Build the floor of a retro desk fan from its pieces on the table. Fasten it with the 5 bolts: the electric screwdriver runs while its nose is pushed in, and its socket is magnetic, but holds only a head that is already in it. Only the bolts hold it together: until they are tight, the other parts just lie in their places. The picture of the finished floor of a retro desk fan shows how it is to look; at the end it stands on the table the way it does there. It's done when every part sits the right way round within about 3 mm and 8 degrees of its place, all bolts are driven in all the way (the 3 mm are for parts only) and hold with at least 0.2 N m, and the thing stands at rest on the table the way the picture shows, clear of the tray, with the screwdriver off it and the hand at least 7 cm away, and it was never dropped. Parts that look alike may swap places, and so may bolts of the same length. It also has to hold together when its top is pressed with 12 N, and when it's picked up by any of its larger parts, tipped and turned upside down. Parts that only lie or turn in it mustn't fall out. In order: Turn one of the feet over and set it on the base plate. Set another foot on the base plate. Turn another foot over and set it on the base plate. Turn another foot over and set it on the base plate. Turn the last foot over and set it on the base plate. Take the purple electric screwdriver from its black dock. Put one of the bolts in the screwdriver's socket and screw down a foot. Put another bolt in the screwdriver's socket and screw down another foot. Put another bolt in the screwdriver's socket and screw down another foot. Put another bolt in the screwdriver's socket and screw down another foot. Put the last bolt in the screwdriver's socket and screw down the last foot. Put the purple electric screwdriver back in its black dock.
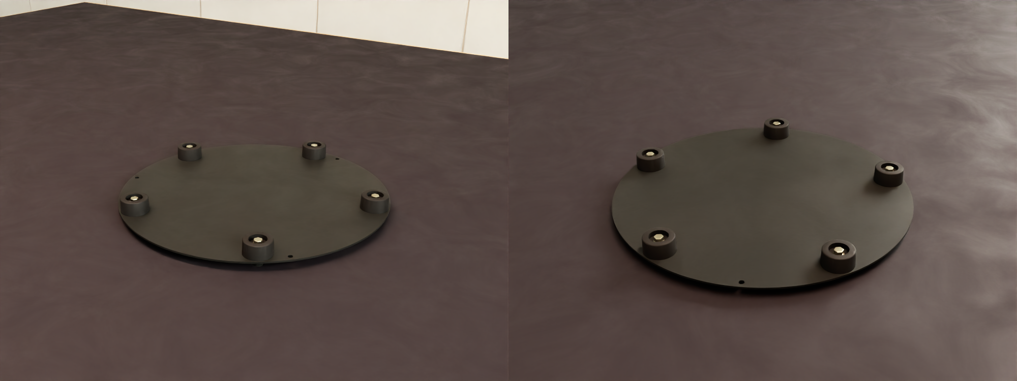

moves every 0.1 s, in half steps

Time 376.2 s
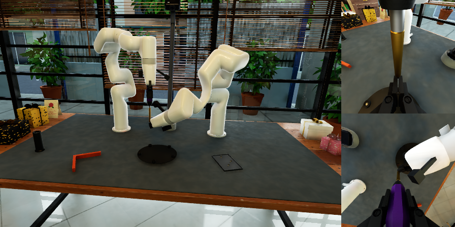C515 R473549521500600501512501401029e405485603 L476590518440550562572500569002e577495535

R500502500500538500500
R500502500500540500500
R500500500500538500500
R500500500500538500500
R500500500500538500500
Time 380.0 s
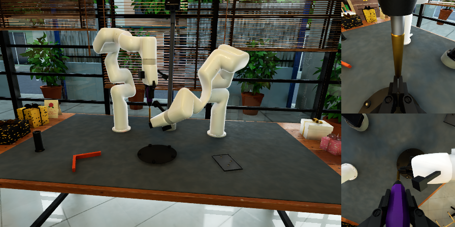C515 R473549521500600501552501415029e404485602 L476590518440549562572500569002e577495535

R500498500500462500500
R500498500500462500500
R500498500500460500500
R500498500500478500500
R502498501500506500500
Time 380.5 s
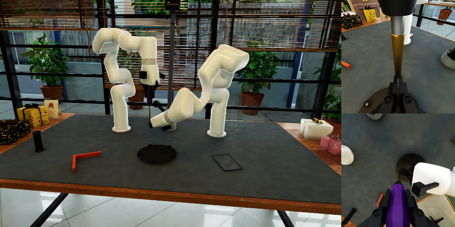C515 R473549521499600501573501432029e403485600 L476590518440549563572500569002e577495535

R500498500500524500500
R500498500500528500500
R500498500500520500500
R500498500500510500500
hold
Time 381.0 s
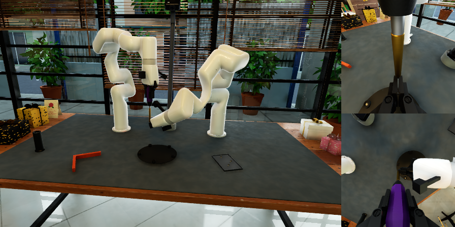C515 R473549521499600501561501420029e404485601 L476590518440549563572500569002e577495535

hold
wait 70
L500502500500500500514
L500502500500500500506
L500500500
hold
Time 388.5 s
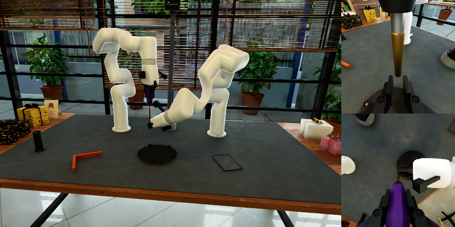C515 R473549521499600501561501420029e404485601 L476590518440549563572500569018e577496535

hold
L500500500
L504498495
L515490486
L522496471497502497500
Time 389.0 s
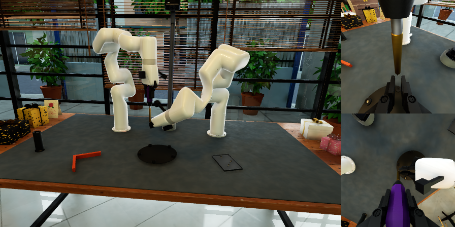C515 R473549521499600501561501420029e404485601 L478589516440550562572500569012e578495536

L521524457494512495500
R500506500 L519556450491520492500
R497522500 L516578451489524491500
R497544500 L511586457488526492500
R496568502 L510580464491522492500
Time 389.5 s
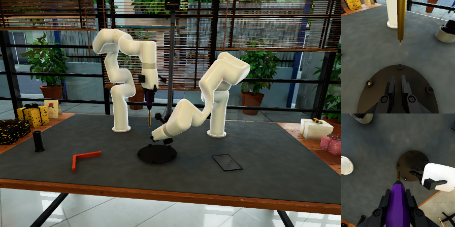C515 R473556521499600501561501420029e404485601 L482606504456559568584501554012e575507522

R497586503 L508566470492518493500
R497590503 L504550483495510496500
R499576502498500499500 L502534494
R499558502 L500522497
R500538500 L500514500
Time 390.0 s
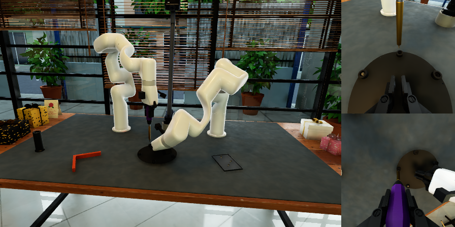C515 R472576521500600501561501420029e406485599 L483617501462561569587500548012e571515515

R501520498 L501508498
R500514500 L503508497
L501506498
L500504500
L499506502
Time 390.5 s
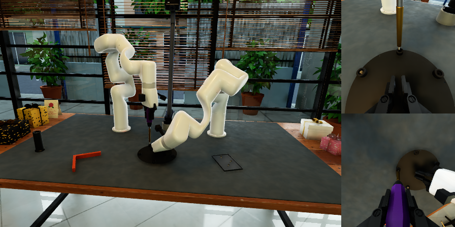C515 R472578521500600501561501420029e407485598 L483618500462561569587500549012e571516514

L500506500
L500508500
L500510500
hold
L499512502
hold
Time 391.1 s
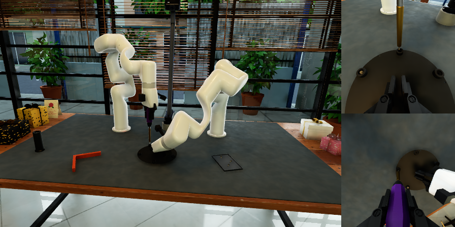C515 R472578521500600501561501420029e407485598 L483618500462561569587500548013e571517514

hold
hold
hold
hold
hold
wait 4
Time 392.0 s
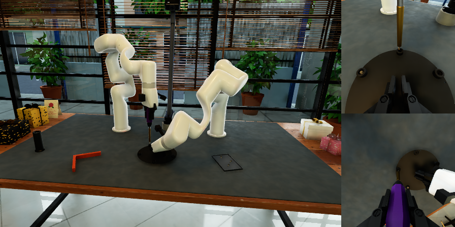C515 R472578521500600501561501420029e407485598 L483618500462561569587500548013e571517514

hold
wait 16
R502504501
R502510501
R500512503
R500506500
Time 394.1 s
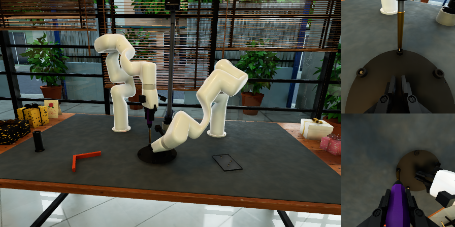C515 R473580521500600501561501420029e407485598 L483618500462561569587500548013e571517514

R500502500
R501500498
hold
R502500501
R500500503
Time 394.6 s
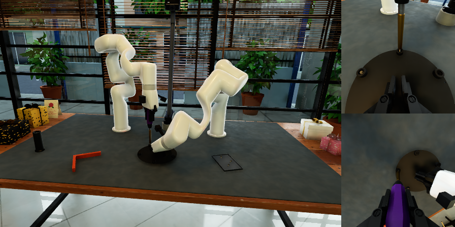C515 R473581521500600501560501420029e408485598 L483618500462561569587500548013e571517514

R497500503
R497498500
R497498497
R501498496
R504498498
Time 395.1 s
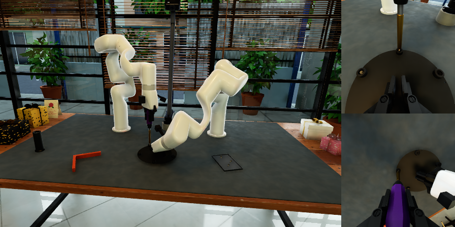C515 R472581521500600501561501420029e408485598 L483618500462561569587500548013e571517514

R503500500
hold
hold
R500500500
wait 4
R499500502
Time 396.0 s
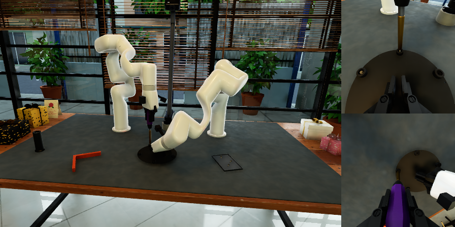C515 R473581521500600501561501420029e408485598 L483618500462561569587500548013e571517514

R500502503
R502504501
R502506501
R500504500
R498500499
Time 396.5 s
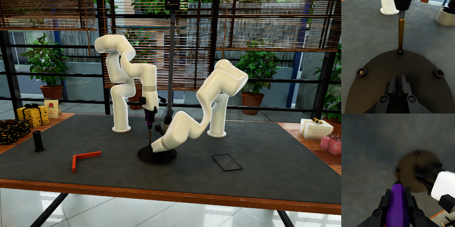C515 R473582522500600501561501420029e408484597 L483618500462561569587500548013e571517514

hold
R500500500
R500500503
hold
R499498502
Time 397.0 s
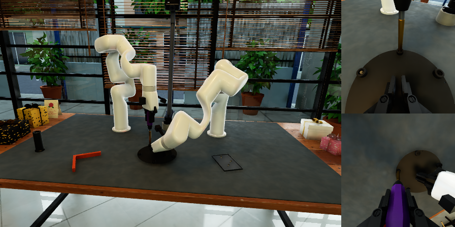C515 R473583522500600500561500420029e408485598 L483618500462561569587500548013e571517514

hold
R498498499
R501498498
hold
R503498500
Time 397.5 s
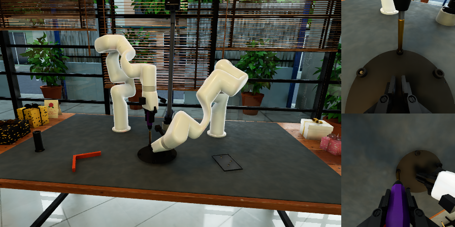C515 R473583522500600501560501420029e408485597 L483618500462561569587500548013e571517514

R502500501
hold
hold
hold
hold
hold
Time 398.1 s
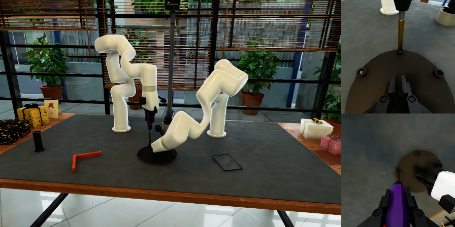C515 R473583522499600500561501420029e408484597 L483618500462561569587500548013e571517514

hold
hold
R500504500
R499508502
R499510502
R499510502
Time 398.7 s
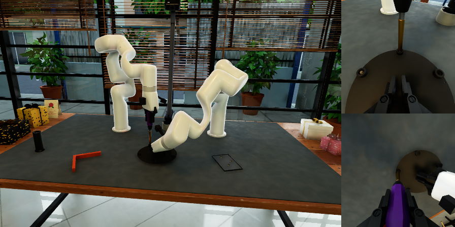C515 R473583522499600500561501420029e408484597 L483618500462561569587500548013e571517514

R499510502
R499510502
R499512502
hold
hold
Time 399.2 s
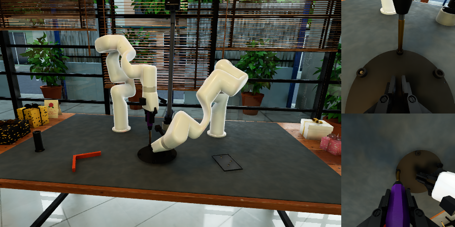C515 R473584522499600501561501420029e409484597 L483618500462561569587500548013e571517514

R499510502
hold
R500512503
hold
hold
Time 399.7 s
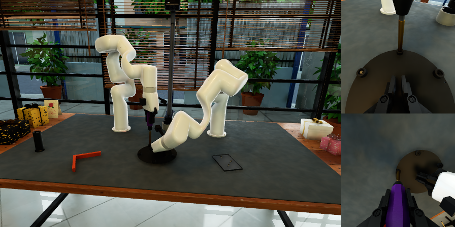C515 R473584522499600500561501420029e409484597 L483618500462561569587500548013e571517514

hold
hold
hold
R499512502
hold
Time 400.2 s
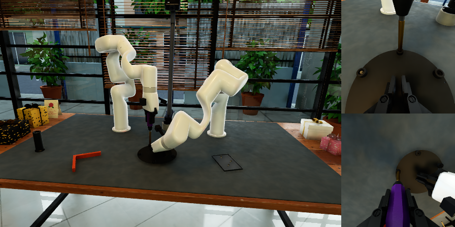C515 R473584522499600501561501420029e409484597 L483618500462561569587500548013e571517514

hold
hold
hold
hold
hold
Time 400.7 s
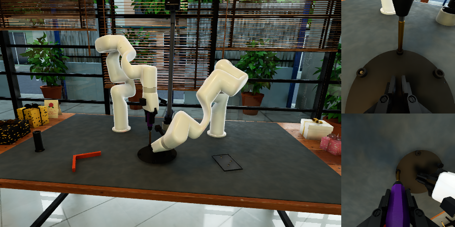C515 R473584522499600501561501420029e409484597 L483618500462561569587500548013e571517514

hold
hold
Re512500510
hold
hold
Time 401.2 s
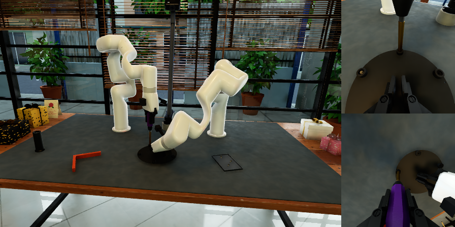C515 R473584522499600501561501420029e411484598 L483618500462561569587500548013e571517514

hold
R497512503
hold
hold
hold
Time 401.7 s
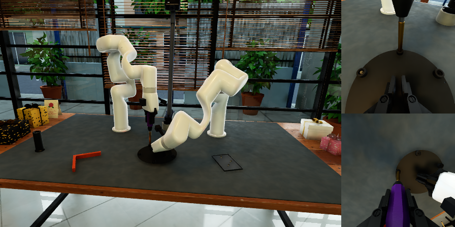C515 R473585522499600500561501420029e411484598 L483618500462561569587500548013e571517514

hold
hold
R499512502
hold
hold
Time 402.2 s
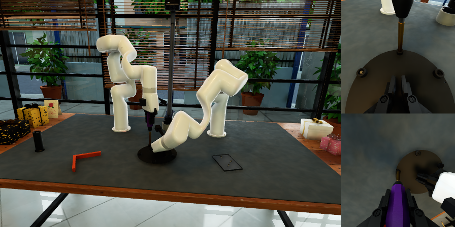C515 R473585522499600501561501420029e411484598 L483618500462561569587500548013e571517514

hold
hold
hold
hold
R499512502
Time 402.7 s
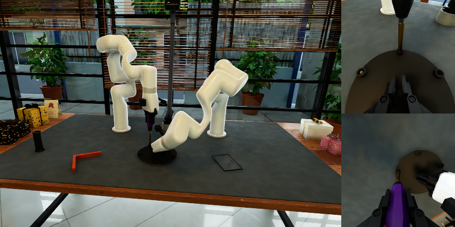C515 R473585522499600501561501420029e411484598 L483618500462561569587500548013e571517514

hold
hold
hold
hold
hold
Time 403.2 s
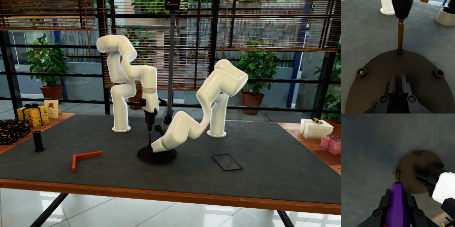C515 R473585522499600501561501420029e411484598 L483618500462561569587500548013e571517514

hold
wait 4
Re511500509
hold
hold
hold
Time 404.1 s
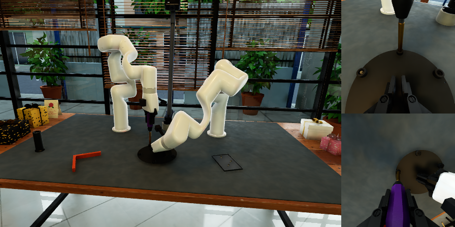C515 R473585522499600501561501420029e412484599 L483618500462561569587500548013e571517514

hold
hold
hold
hold
hold
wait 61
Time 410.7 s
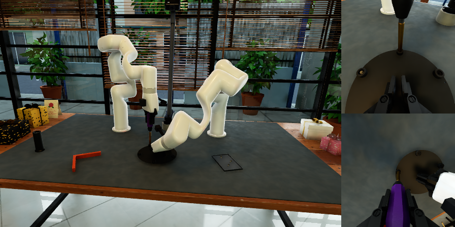C515 R473585522499600501561501420029e412484599 L483618500462561569587500548013e571517514

hold
hold
hold
hold
hold
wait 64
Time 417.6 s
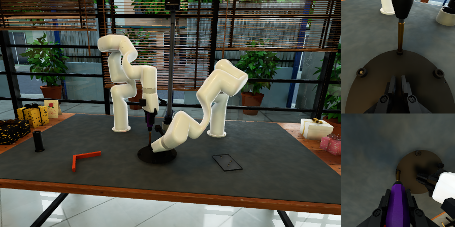C515 R473585522499600501561501420029e412484599 L483618500462561569587500548012e571517514

hold
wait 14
R499510504
R499498504
R499480504
R491458498501498498500
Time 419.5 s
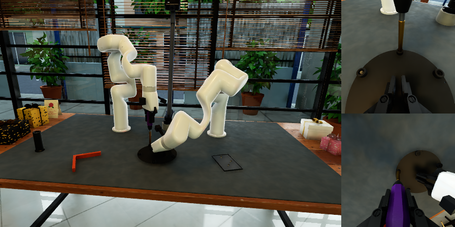C515 R473583522500600501561501421029e411484600 L483618500462561569587500548013e571517514

R479438487
R456440468500496500500
R431458454502492501500
R422466444500490500500 L504498498
R423464439500488500500 L507482495498498499497
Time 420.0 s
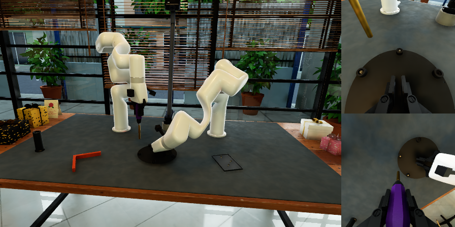C515 R457570512500600501566500425029e408485603 L484618500462561569587499549012e571517514

R437466433500484500500 L520464504502488486500
R445468419499482502500 L536454520508474472500
R463468413499482502500 L548462533511464462500
R476468411500480500500 L554470538512458455500
R496464410500480500500 L550472540513456454500
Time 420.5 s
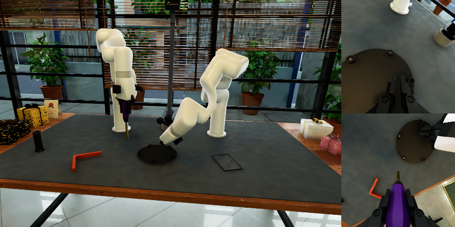C515 R446561489500600501579501438029e414484591 L495608507463568563564470571009e574501528

R513460411500480500500 L553480537515454455500
R531460421499480502500 L553484527515452458500
R541460424499480502500 L553486524515450458500
R556466435500482500500 L550488519514450459500
R561470441500486500500 L548490515514450459500
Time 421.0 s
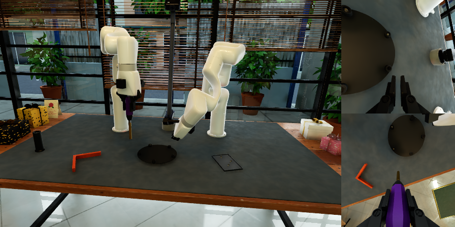C515 R457552469500600501588501453029e425487572 L509604514463575555509444582009e575490547

R563474454498490499500 L546490508513448461500
R564478468498492499500 L543494508511450462500
R563480475497492500500 L540496505511450462500
R559484480500492500500 L539496504511448465500
R547486482500494500500 L540496503511446465500
